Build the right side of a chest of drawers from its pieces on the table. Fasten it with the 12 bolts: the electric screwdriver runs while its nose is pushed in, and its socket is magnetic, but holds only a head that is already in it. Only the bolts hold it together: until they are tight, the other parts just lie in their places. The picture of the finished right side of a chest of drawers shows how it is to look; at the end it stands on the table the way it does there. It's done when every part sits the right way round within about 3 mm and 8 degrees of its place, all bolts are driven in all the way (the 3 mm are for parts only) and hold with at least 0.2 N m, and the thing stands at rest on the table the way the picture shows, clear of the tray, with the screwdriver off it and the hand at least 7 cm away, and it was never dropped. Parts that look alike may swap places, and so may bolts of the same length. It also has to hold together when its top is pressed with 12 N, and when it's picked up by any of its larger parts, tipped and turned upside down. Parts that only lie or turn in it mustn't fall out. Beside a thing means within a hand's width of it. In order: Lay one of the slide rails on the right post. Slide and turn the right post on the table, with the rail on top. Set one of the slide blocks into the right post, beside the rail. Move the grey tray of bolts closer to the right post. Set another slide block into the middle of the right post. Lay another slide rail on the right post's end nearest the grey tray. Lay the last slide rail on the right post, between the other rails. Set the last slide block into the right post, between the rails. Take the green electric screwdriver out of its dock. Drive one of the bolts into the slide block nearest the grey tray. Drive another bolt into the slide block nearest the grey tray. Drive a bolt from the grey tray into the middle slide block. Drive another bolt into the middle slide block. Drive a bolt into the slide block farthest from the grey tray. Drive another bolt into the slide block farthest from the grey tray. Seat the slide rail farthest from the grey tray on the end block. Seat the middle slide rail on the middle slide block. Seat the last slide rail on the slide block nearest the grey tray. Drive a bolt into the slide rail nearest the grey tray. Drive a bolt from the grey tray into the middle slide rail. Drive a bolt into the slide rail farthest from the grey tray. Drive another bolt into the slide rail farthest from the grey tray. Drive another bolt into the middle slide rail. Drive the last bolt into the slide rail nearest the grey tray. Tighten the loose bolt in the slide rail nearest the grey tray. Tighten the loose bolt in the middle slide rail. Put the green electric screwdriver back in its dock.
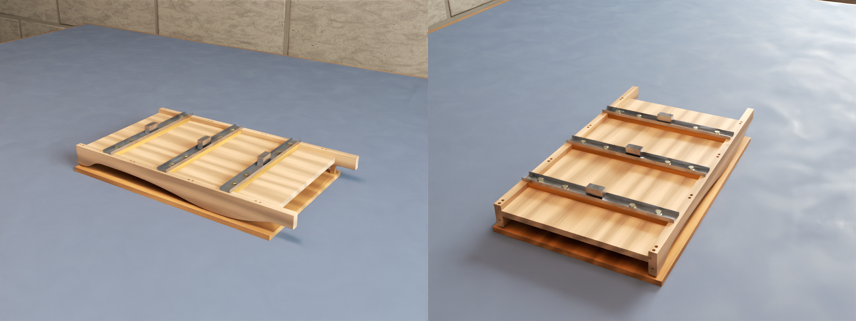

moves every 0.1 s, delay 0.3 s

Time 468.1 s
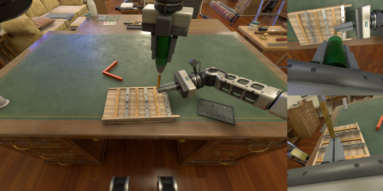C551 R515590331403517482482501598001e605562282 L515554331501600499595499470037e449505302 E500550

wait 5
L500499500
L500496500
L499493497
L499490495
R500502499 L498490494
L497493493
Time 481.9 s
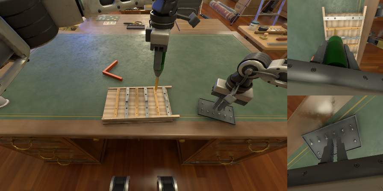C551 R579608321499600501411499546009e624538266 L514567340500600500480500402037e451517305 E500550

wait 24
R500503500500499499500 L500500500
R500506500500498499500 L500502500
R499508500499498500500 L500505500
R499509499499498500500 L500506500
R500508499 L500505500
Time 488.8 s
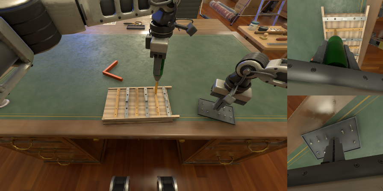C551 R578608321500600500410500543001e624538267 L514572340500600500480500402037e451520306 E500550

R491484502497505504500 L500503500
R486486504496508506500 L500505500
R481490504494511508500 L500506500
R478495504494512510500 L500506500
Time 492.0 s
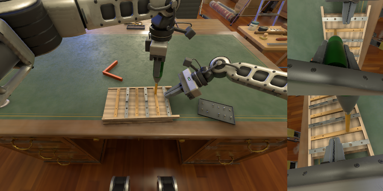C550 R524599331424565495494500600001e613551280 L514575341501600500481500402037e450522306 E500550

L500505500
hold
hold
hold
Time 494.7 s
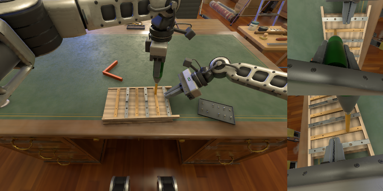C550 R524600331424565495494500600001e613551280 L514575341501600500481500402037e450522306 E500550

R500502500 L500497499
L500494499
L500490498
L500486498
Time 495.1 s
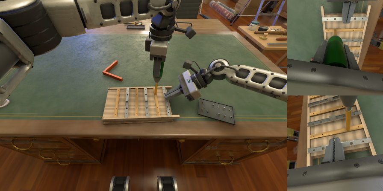C551 R525602331424565495494500600001e612552280 L514574340501600500481500402037e450521306 E500550

L499485499
R501497500 L498478496
R502491500 L497469492
R502483501500500502500 L496465488
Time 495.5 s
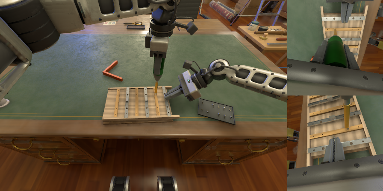C551 R525602331424565495494500600001e612552280 L514570340500600500480500402037e450520306 E500550

R501480502500499505500 L495464487
R499480501499498508500e502498499 L496472488
R498483500498497511500 L497480490e497487497
R496489501498497515500 L498489494499500501500
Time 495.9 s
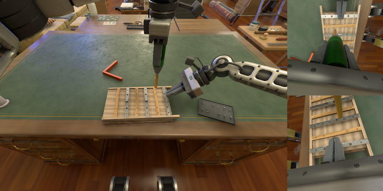C551 R525597331423563495494500600001e613550279 L513557336501600500480500402037e448514305 E500550

R494494501498496517500 L499495498
R494497500498496518500
R494497500498496518500
R492498500498497516500
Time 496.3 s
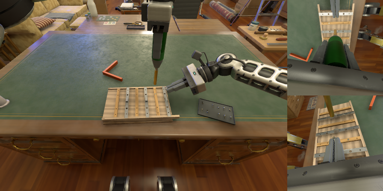C550 R524591332413548490489501599001e613552279 L512550332500600499480499402037e447508303 E500550

R489499500498497513500
R488500499499498509500
R487500498500499506500
R488500497500499503500
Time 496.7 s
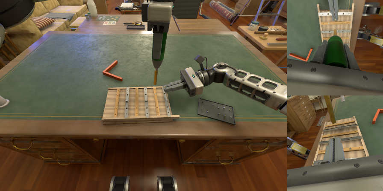C551 R521590332404524484483501599001e609560279 L512550332500600499480499402037e447508303 E500550

R490500498
R494500499
hold
hold
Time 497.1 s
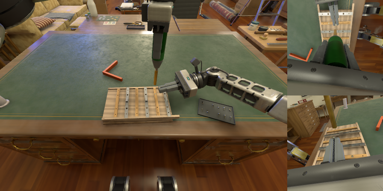C551 R516590331403516481481500598001e605565280 L512550332500600499480499402037e447508303 E500550

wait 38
L501500500
L503501499
L505502498
L506503498
L505503498
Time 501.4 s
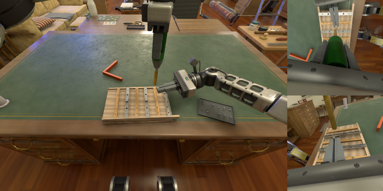C551 R515590331403517481481500598001e604565280 L512551332500600499481499402037e447509303 E500550

L504502498
L502502498
L501502499500499499500
L500502500500492499500
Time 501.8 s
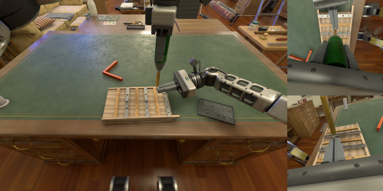C551 R515590331403517481481500598001e604565280 L514552332500600499481499402037e449509303 E500550

L500501500500485500500
L501500499500481501500
L501499498500481501500
L501500498500481500500
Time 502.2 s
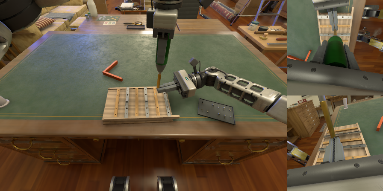C551 R515590331403517481481500598001e604565280 L515554331501600499485499401037e449510304 E500550

L501500499500481500500
L500500500500481500500
L500499500500481500500
L499499500499481499500
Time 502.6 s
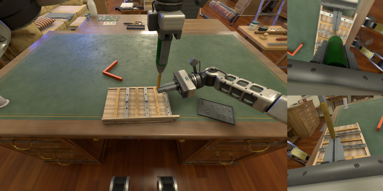C551 R515590331403517481481500598001e604565280 L515554331500600500514500401037e449509303 E500550

L499499500500481500500
L500499499500481500500
R500499500 L501499498500481500500
L501499499500481500500
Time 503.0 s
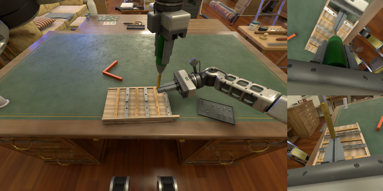C551 R515590331403517481481500598001e604565280 L515554331500600499542499409037e449508303 E500550

L500499499500481500500
L500499500499481500500
L499499500499481500500
L500499499500480500500
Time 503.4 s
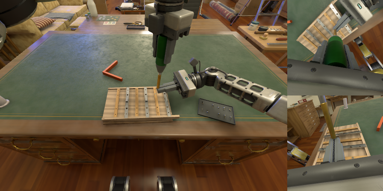C551 R515589331403517481481500598001e604565280 L515554331500600500566500425037e449507303 E500550

L500499498500480500500
L500499498499481500500
L501499499499483500500
L501499500499489501500
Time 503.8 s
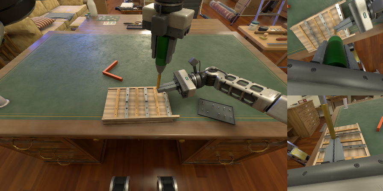C551 R515589331403517481481500598001e604565280 L515554331500600500585499448037e449507303 E500550

L500500500
hold
hold
hold
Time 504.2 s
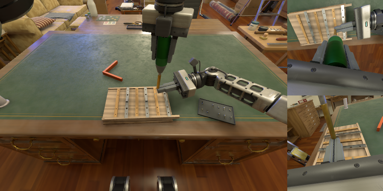C551 R515589331403517481481500598001e604565280 L515555331500600500595500470037e449506302 E500550

hold
hold
hold
hold
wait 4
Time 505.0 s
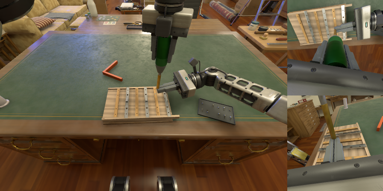C551 R515590331403517481481500598001e604565280 L515555331500600499595500470037e449506302 E500550

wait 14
R500500500500500501515
hold
hold
hold
hold
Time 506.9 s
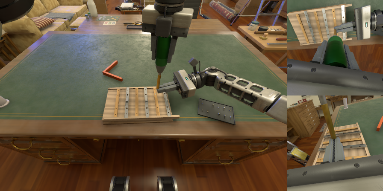C551 R515589331403516481481500598014e604565280 L515555331500600499595500470037e449506302 E500550

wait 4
R503500500
R507499501
R513499501501499498500
R518499501502498497503 L501498499
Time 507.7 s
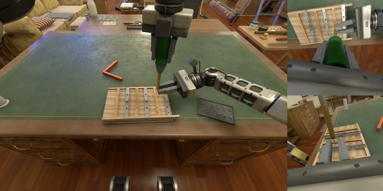C551 R515590331403516481481500598015e604565280 L515555330500600499595500470037e449506302 E500550

R523500501504496495500 L501500497
R526501499506494492495 L500503495
R525503498508492490500 L499510491
R524504498510491489500 L499516488
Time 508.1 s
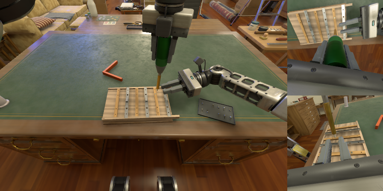C551 R521589331404520480479499598018e606564280 L515555330500600499595500470037e449506302 E500550

R524506497511490488500 L500520486e493504501
R525506496511490487500 L500520485
R525506497510491487500e506483502 L500516487
R525505498510491487503 L500511491
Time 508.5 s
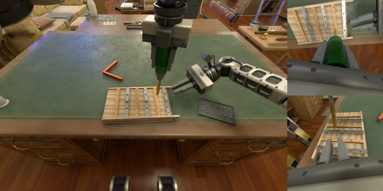C551 R532591331411537472467490594013e609558280 L515560326500600499595500470037e448507303 E500550

R525505498510490487500 L500505496
R524506498510490488494
R524506498511490488500
R525507498511490487500 L500499499
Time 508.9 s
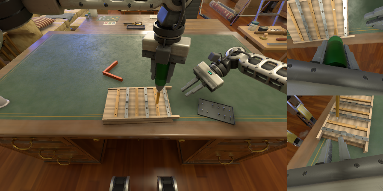C551 R543594330425558468451483586016e611552281 L515567321500600499595500470037e446509303 E500550

R525506498510490487500
R525506498510491488500
R526505499510491488500
R525505499510490487503
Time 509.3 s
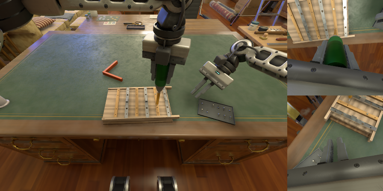C551 R554597329442575469436481574010e614548280 L515568321500600499595500470037e446510304 E500550

R525504499511490487500
R524504499511490488496
R525504500510491488500
R525504500510491487500
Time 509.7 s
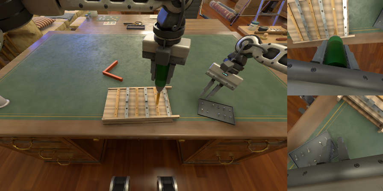C551 R565599329462589475422484561013e616544278 L515568321500600499595500470037e446510304 E500550

R525504501510491487500
R526505501510491488500 L500498500501500499500
R523507501509491489500
R520510500508493491500 L500498500500500500500
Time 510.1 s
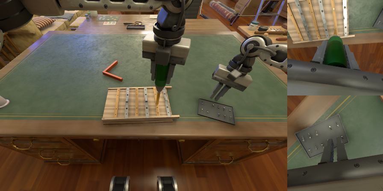C551 R576600329482597486412490547009e620542274 L515568321500600499595500470037e446510304 E500550

R514514500505495494500 L500499500
R509517500503497496500
R504515500
R501511499
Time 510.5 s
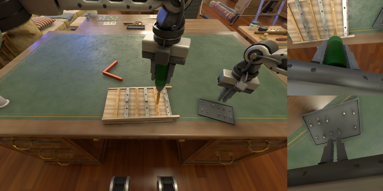C551 R586604329497600498407498535009e623540269 L515567321500600499595500470037e445510304 E500550

R499507499
hold
hold
hold
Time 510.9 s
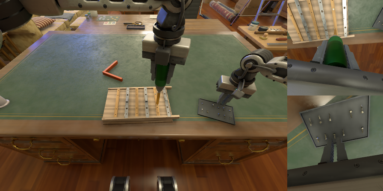C551 R587610329500600500406500534009e623542268 L515567321500600499595500470037e445510304 E500550

hold
hold
hold
hold
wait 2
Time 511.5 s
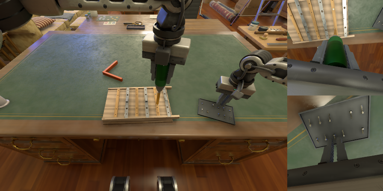C551 R587610329500600500406500534009e623542268 L515568321500600499595500470037e445510304 E500550

hold
hold
hold
hold
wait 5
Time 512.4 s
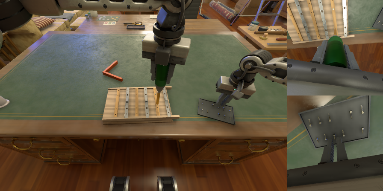C551 R587610329500600500406500534009e623542268 L515567321500600499595500470037e445510304 E500550

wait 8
R501502500500501500500 L500500500
R501505500500503499500 L500502500
R500507500500504499500 L500504500
R500507499501504500500 L501505499
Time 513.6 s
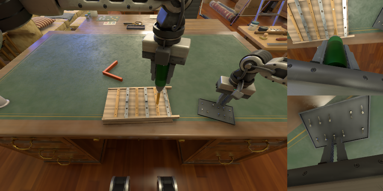C551 R587610329500600500406500534009e623542268 L515568321500600499595500470037e445510304 E500550

R500506499 L501504499
R500505499 L501503499
R499504500
L501501500
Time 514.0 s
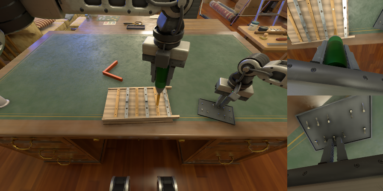C551 R588613329500600500408500539009e623543268 L515570321500600499595500470037e446511304 E500550

R500501499 L501501500
R500500499500500500491 L500501500
hold
L499499499
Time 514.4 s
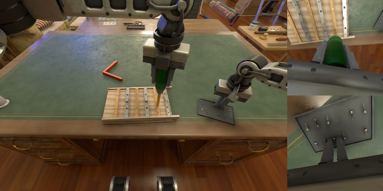C551 R587615329500600500408500539009e623544268 L516571321500600499595500470037e446511304 E500550

hold
L501499498
L501499500
L501499502
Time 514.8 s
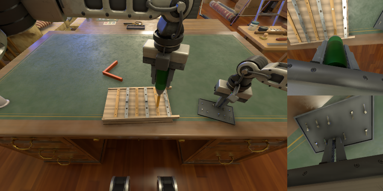C551 R587615329500600500408500539006e623544268 L515571321500600500595499470037e446511304 E500550

L499500502
hold
R501497500 L500499499
R501493500 L501499498
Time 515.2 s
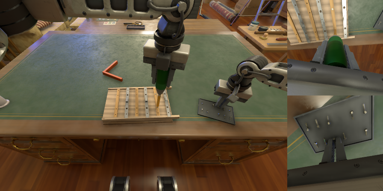C551 R587615329500600500408500539006e623544268 L516571321500600499595500470037e446511304 E500550

R500489500 L502499499
R500486500 L502499501
R500488500 L500498501
R500491500 L497499501
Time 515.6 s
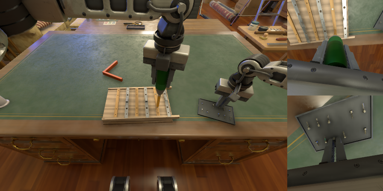C551 R587613329500600500408500539006e623543268 L516572321500600499595500470037e446512304 E500550

R501494500 L498499499
L500499496
R500500500 L502500497
L502500500
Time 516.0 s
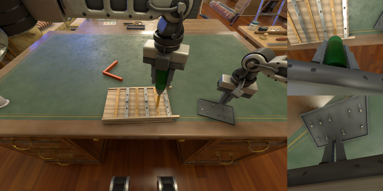C551 R587608329500600500408500539006e623542267 L515572321500600499595499470037e446512304 E500550

L501500501
L499500501
L499500500
hold
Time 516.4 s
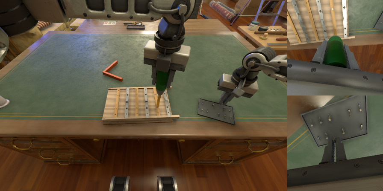C551 R588608329500600500408500539006e623541267 L516572321500600500595500470037e446512304 E500550

hold
hold
hold
R500501500
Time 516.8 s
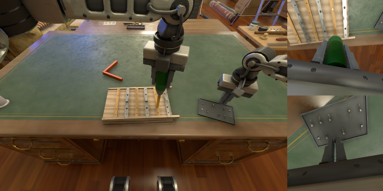C551 R588608329500600500408500539006e623541267 L516572321500600500595500470037e446512304 E500550

R500503500
R500505500
R500508500
R500510500
